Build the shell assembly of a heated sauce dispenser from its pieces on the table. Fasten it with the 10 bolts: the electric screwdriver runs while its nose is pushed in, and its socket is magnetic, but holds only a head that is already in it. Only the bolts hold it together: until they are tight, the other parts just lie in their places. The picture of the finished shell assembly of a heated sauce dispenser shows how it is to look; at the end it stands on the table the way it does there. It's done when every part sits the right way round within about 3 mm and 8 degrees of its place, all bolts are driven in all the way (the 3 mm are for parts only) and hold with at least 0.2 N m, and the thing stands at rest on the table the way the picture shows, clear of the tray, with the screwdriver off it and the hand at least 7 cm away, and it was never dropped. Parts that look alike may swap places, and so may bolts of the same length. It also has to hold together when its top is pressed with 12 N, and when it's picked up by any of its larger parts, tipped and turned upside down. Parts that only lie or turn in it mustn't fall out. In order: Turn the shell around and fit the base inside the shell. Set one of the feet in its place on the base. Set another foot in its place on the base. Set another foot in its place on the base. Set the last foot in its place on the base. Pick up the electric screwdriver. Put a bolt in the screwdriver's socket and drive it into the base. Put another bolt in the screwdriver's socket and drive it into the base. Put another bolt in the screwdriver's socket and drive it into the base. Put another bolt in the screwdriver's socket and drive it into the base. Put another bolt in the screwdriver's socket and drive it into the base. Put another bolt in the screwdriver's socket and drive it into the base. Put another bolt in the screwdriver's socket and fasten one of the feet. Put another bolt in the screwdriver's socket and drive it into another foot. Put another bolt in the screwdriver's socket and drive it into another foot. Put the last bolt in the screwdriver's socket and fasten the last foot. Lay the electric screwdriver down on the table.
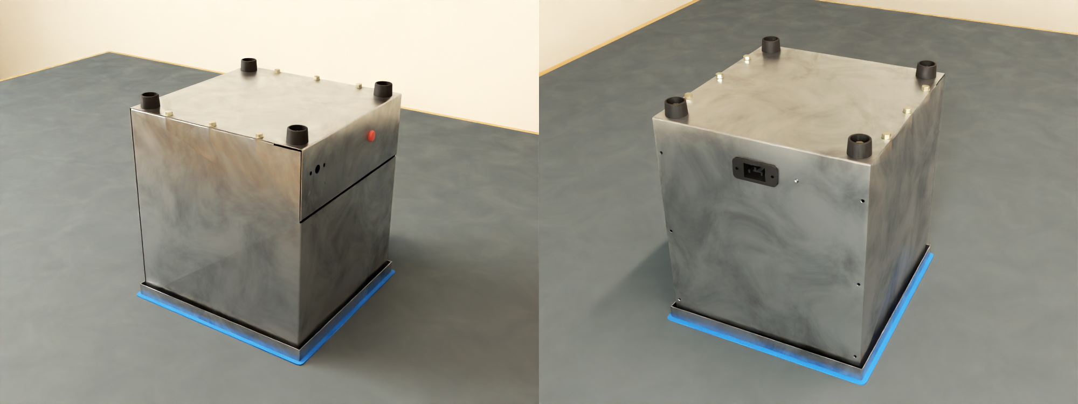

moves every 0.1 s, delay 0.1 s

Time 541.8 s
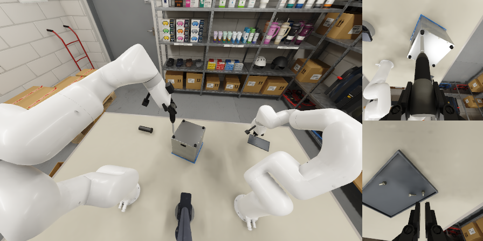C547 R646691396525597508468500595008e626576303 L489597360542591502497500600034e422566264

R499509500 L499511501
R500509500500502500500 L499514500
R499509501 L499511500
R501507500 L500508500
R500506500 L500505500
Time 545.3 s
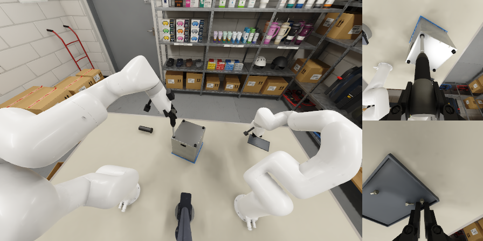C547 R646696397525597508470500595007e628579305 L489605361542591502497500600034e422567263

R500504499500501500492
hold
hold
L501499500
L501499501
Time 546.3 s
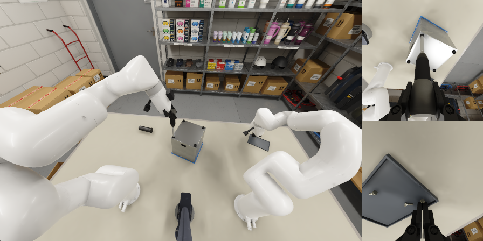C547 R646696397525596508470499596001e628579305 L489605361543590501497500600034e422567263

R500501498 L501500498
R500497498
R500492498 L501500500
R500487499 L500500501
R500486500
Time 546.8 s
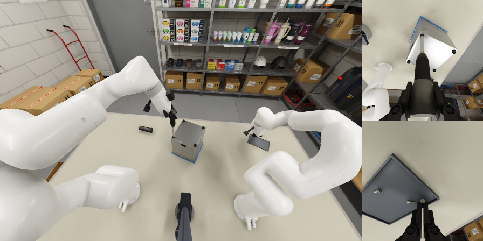C547 R646694396525596508470500595002e627578305 L489605360542591502497500600034e422567262

R500489500
R501492501
R500496500
R500498500
hold
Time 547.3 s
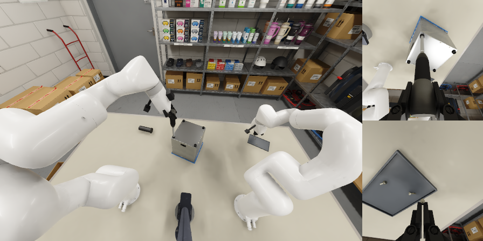C547 R646690396525597508470500596002e625576303 L489605360542591502497500600034e422567262

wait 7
R500497500500500501500 L500501500
R499492500499500502500 L500502500
R497484500498500504500 L500503500
R493477500497499507500 L500505500
R489472499495499510500 L500506500
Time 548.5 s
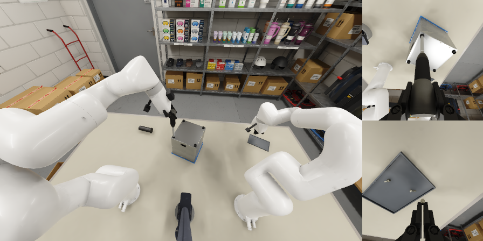C547 R645685396521598506470501595002e625575301 L489605360542591502497500600034e422567262

R481470498493499514500 L500506500
R473471499492499517500e507503495
R468473499492499519500
R464477498491499520500 L500505500
R461479497491499520500
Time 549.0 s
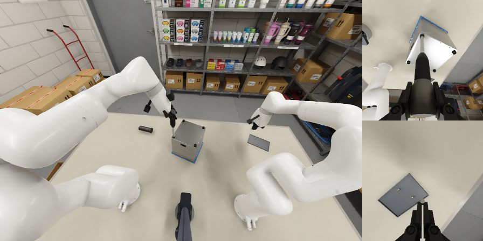C547 R633671395495600495468503595002e626574298 L489606361543591501497500600034e422567262

R460481497491499519500
R460481497492499519500
R461481498492499519500 L500506500
R461481497492499520500
R460480497491499520500
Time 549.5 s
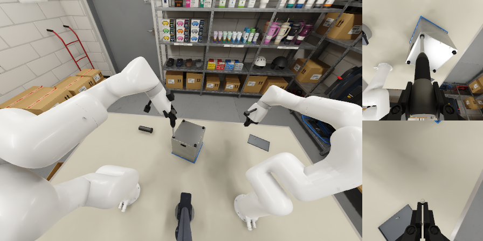C547 R613660394463591481465505593002e630578301 L489606361543590501497500600034e422567262

R463481497492499519500
R461481497492499519500
R462481497492499519500
R462480498493499519500e512518510
R461480497493500520500
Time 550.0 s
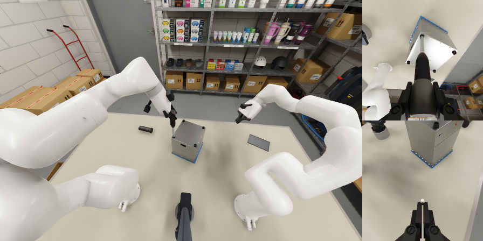C547 R593650392437571469461505592002e634585307 L489606361543590501497500600034e422567262

R463480498493500520500
R462480498493500520500 L500506499
R462480497493500519500
R463481496493500519500
R461484494493500519500
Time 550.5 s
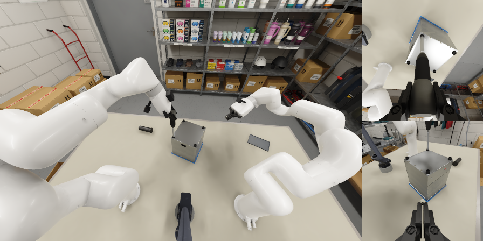C547 R573639391417542462460503592002e639593311 L489607360543590502496500600034e422567262

R461488493493500519500
R464492492494500518500
R469495491494501516500
R476497492496501513500
R484500493497501509500
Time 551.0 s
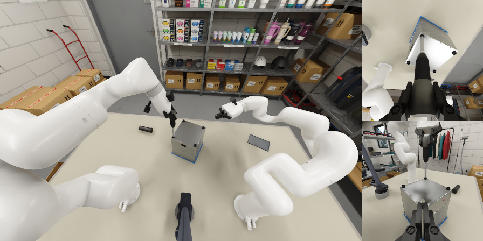C547 R555634387409510459459501591002e643601314 L489607360543590502497500600034e422567262

R490501495 L500506500
hold
R499500500500500501500
hold
R501500500500500500500
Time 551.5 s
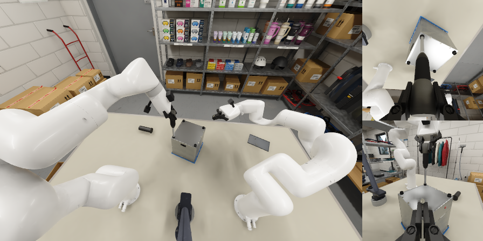C547 R551634385409503459459500591002e644604314 L489607360543590502497500600034e422567262

hold
hold
hold
hold
L500506500
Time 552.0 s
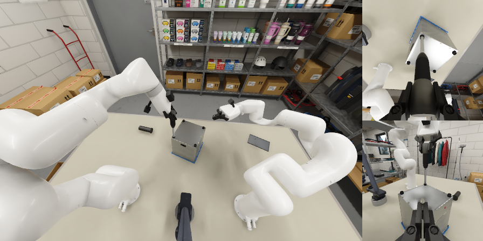C547 R552634385409503459459500591002e644604314 L489607360543590502497500600034e422567262

hold
hold
hold
hold
hold
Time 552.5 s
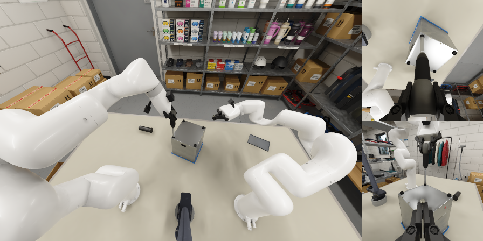C547 R552634385409503459459500591002e644604314 L489607361543590502497500600034e422567262

hold
hold
hold
hold
hold
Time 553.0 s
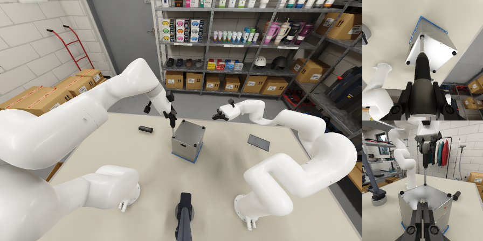C547 R552634385409503459459500591002e644604314 L489607361543590502496500600034e422567262

hold
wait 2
R498501500
R494501498 L500503500
R487502494 L500502500
R477502490 L500500500
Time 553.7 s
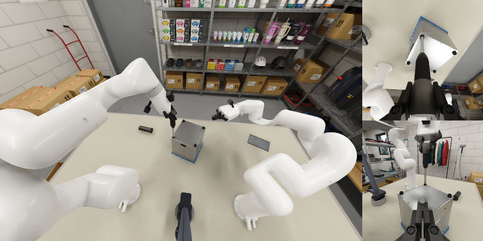C547 R550635385409503459459500591002e644604314 L489607360543590502497500600034e422567262

R468503486 L500498500
R460504482 L501493500
R455505480 L503486501
R455506481 L509476503
R460505483 L515473505
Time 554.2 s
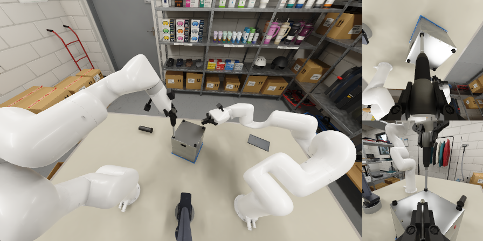C547 R531637376409503458458500591002e642602315 L490603361542591502497500600034e422567263

R467504485 L524472507
R475503489 L531472510
R485502494 L537476512
R491500496 L538479512
R496500498 L536482511
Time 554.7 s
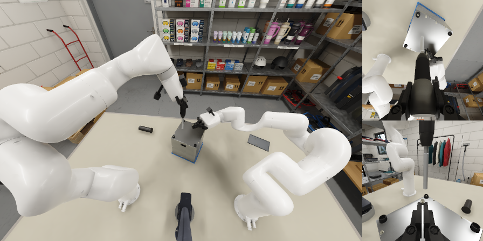C547 R518638370409503459459500591002e639601319 L504590365542591501497500600034e425562275

L531484509
R500500500 L521488507
L514492504
L507496502
hold
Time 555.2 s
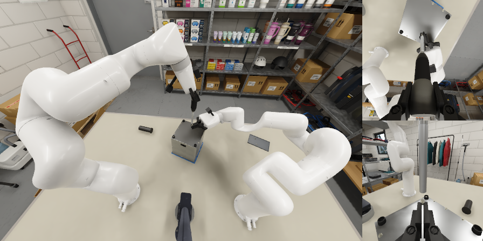C547 R517638370409503459459500591002e639601319 L516584369542591502496500600034e428560288

L500499500
hold
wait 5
R500500500500500500508 L500500499
L500503499
L500505498
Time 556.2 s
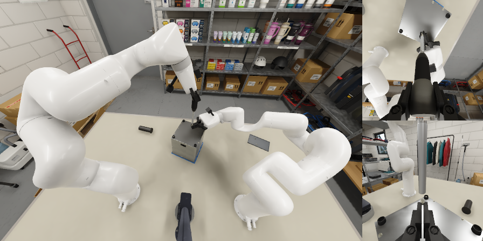C547 R517638370409503459459500591002e639601319 L517584369542591502497500600034e428560288

L500506498
L500505498
L500506499
L500505500
L500506500
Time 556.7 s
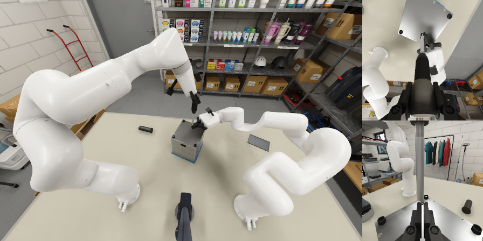C547 R517638370409504459459500591003e639601319 L517587369542591502497500600034e428560286

L500506500
hold
L500500500
L500496500
L500493501
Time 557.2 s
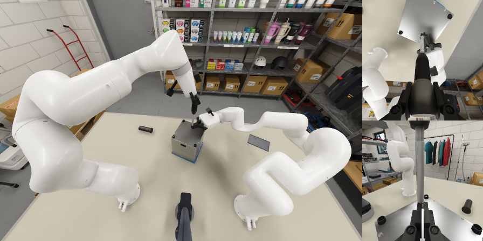C547 R517638370409504459459500591002e639601319 L517588368542591502497500600034e428560286

L500493502
L499494504
hold
hold
hold
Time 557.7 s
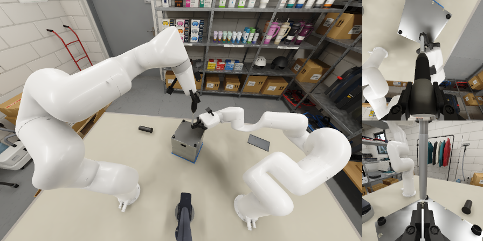C547 R517638370409503459459500591002e639601319 L517586370542591501497500600034e428560287

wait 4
L500500500
L500502499
L500505499
L500506499
L500506500
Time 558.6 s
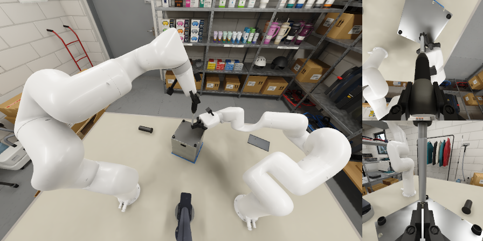C547 R517638370409503459459500591002e639601319 L517588369542591502497500600034e428560287

L500507500
L500508500
hold
hold
hold
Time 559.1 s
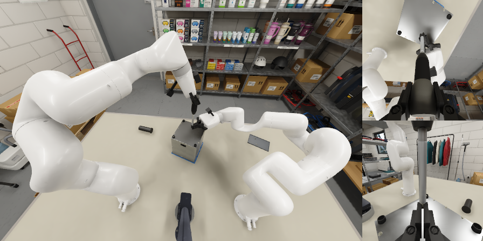C547 R517639370409504459459500591002e639601319 L517589369543590502496499600034e428560286

L500504500
L500502500
L500501501
L500501501
hold
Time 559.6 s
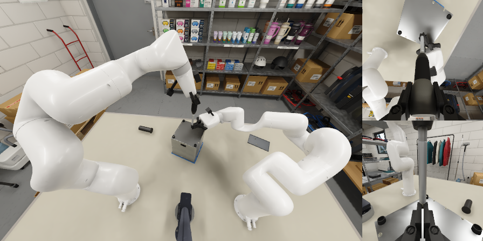C547 R517639370409504459459500591002e639601319 L517588369542591502497500600034e428560286

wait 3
L500502500
L500498500
L500494500
L500493500
L500494500
L500496500
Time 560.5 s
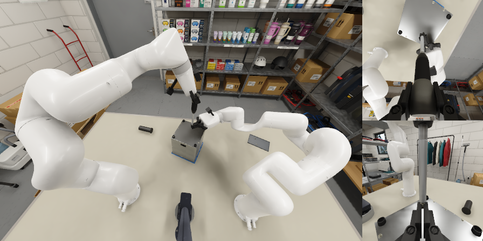C547 R517638370409503459459500591002e639601319 L517587369542591502497500600034e428560287

hold
hold
hold
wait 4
L499501500
L500504500
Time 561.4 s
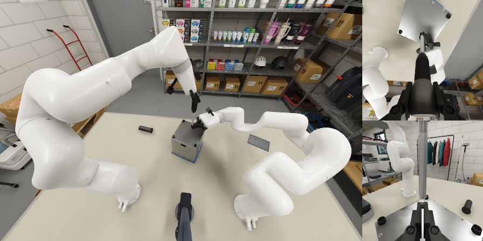C547 R517638370409503459459500591002e639601319 L517586369542591502497500600034e428560287

L500506500
L500506499
L500506499
L500508500
L500508500
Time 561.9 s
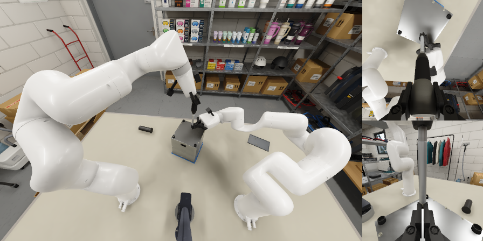C547 R517639370409504459459500591002e639601319 L517589369543590502497499600034e428560286

hold
hold
hold
L500502500
L500500501
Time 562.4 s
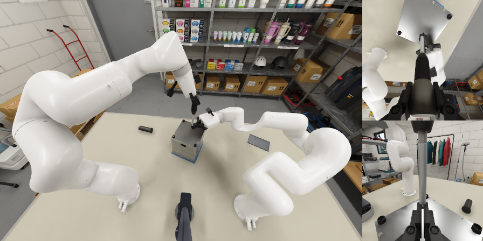C547 R517639370409504459459500591002e639601319 L517589369543590502496499600034e428560286

L500500501
hold
L500502500
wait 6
R500499500500500500514
R500499500500500500510 L500501500
L500499500
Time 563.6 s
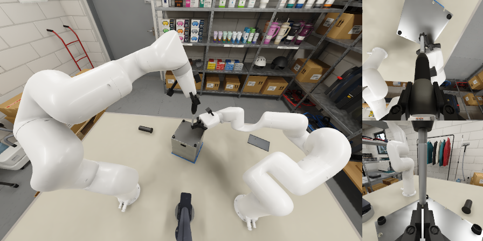C547 R517639370409504459459500591002e639601319 L517589369542591502497500600034e428560286

L500498500
hold
hold
hold
R503501501
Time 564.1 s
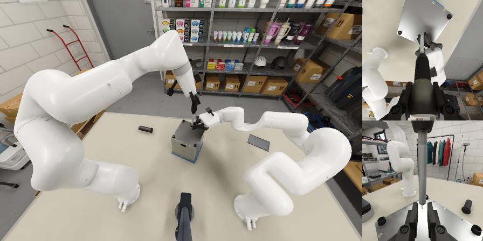C547 R517638370409504459459500591016e639601319 L517589369542591501497500600034e428560287

R508500504
R518499508 L499500503
R527497512 L497501507
R535497515499500498500 L492503515
R541497518498499495493 L488504524
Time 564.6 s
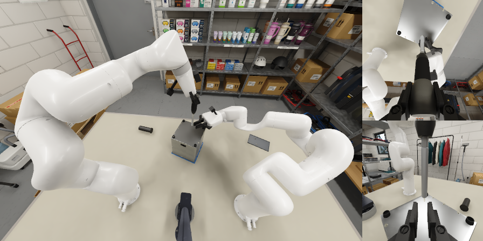C547 R524638373409504459459500591016e641601317 L516589371542591502497500600034e428560287

R545499516497498490500 L484506533
R546501514495498486500 L482509537
R545504511494498481500 L482510536
R545509508493499478500 L484511533
R544511505493499476500 L488509526
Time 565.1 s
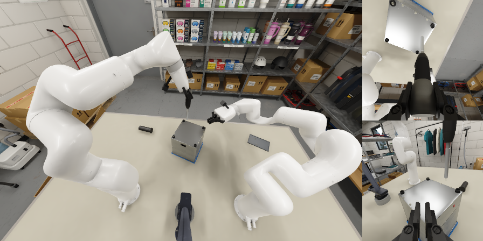C547 R546638381411518458460514590008e640595313 L509593386542591501497500600034e429560296

R543515501492500475500 L493507516
R542517499493501475500 L497504507
R542520498494502475500 L498502503
R543521498495503475500 L499500501
R542520497495504475500
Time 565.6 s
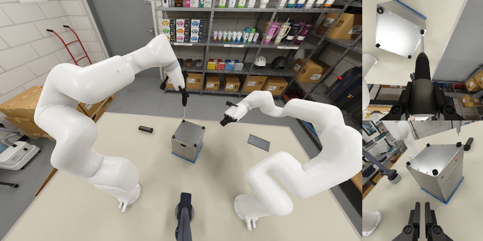C547 R568646382425549455474540588008e633585309 L505596394542591501497500600034e429560301

R542520497496505475500
R541520497497506475500
R542521497498507475500
R542520497499508476500
R543519496499508476500
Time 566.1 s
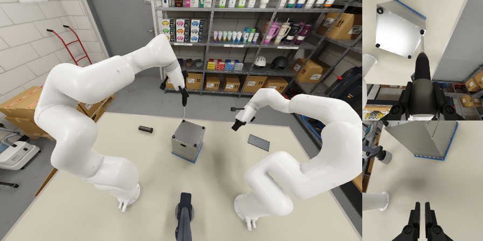C547 R590656380448574458503551586008e625577306 L505596394542591502497500600034e429560301

R543519496500509476500
R543519496502510476500
R542519495503510476500
R543519494504511476500
R543519494505511477500e486490489
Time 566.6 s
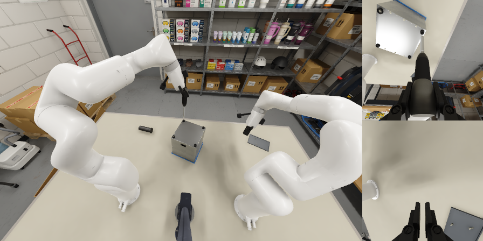C547 R613666378476591465538542583008e617570301 L505596394542591502497500600034e429560301

R543519495506511478500
R543521496507512478500
R538522498507510480500
R536526497507509483500
R529528498506506487500
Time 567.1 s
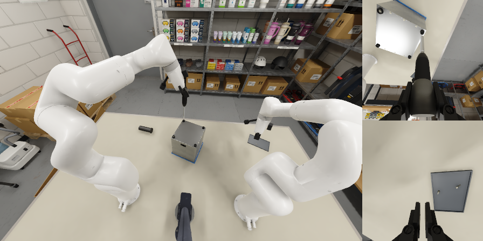C547 R635676376506597476565514574008e612567298 L505596394542591502497500600034e429560301

R522529498504504491500
R513526500503502495500
R507521499
R502512500
hold
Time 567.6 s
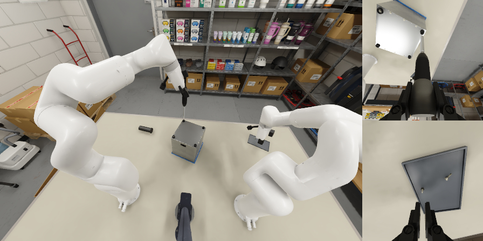C547 R646689375518597481572501570008e617570301 L505596394542591502497500600034e429560301

hold
hold
hold
hold
hold
hold
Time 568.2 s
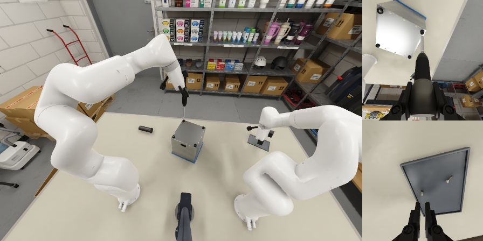C547 R646690375518597481572500570008e617571301 L505596394542591502497500600034e429560301

hold
hold
hold
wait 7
R500502500 L500501500
R500503500500501500500 L500504500
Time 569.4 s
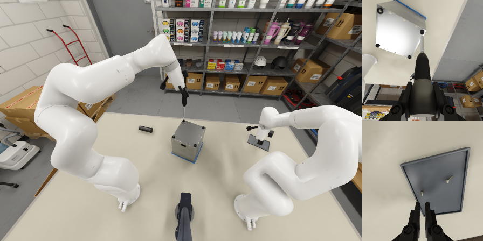C547 R646690375518597481572500570008e617571301 L505596394542591502497500600034e429560301

R500506500500502500500 L499509500
R500508500500503500500 L499512500
R500510499500503500500 L499512500
R500509500500502500500 L499511500
R499507501500502500500 L500507500
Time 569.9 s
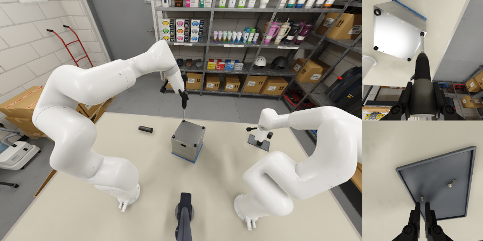C547 R646694375517597481574500567008e619572303 L504602394542591501497500600034e429560300

R499506500 L500505500
L500502500
R500502500 L500501500
R500502500 L500500500
hold
hold
